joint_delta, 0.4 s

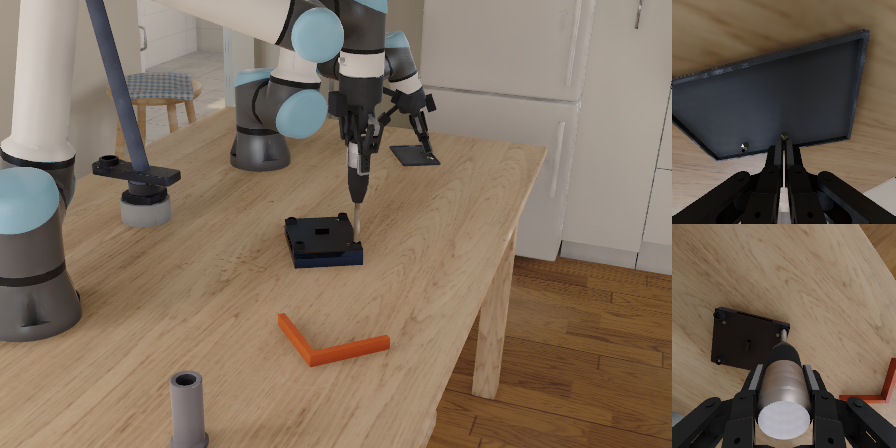R joints 30 11 99 110 90 -14, 464 -27 205, 0 0 -100, 71 -71 0, 37. L joints -57 9 148 176 78 -38, 423 646 31, 34 15 -93, -31 95 4, 2. Camera 890 -1310 658, -31 86 -39, 94 35 2

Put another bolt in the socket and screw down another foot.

R500502504506500500490 L500500500500500500498
